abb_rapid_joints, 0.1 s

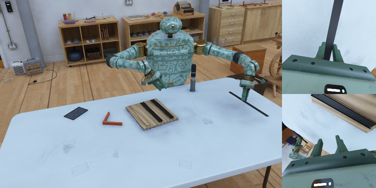R joints 104 45 -86 101 -87 75 60, 535 -93 174, -1 62 -79, -51 -68 -53, 43. L joints 81 62 -58 78 -121 91 27, 627 430 111, 34 -21 -92, 62 -69 39, 24. Torso joints 202. Base. Camera 2011 -198 893, -89 -3 -46, 0 100 -5
T_ROB_R: MoveAbsJ [104.2,45.3,-85.6,101.3,-87.2,74.6,60.4], vmax, fine, tool0;
T_ROB_R: g_MoveTo 43.1;
T_ROB_L: MoveAbsJ [81.3,62.0,-57.8,77.7,-121.5,91.4,27.3], vmax, fine, tool0;
T_ROB_L: g_MoveTo 24.1;
Set_torso [201.8];
Set_base [0.0,0.0,0.0];

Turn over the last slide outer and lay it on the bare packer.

T_ROB_R: MoveAbsJ [97.1,47.7,-79.9,106.2,-80.8,64.5,78.7], vmax, fine, tool0;
T_ROB_L: MoveAbsJ [75.3,65.3,-50.6,85.2,-109.8,89.1,36.3], vmax, fine, tool0;
T_ROB_L: g_MoveTo 0.0;
Set_base [0.0,0.1,0.0];
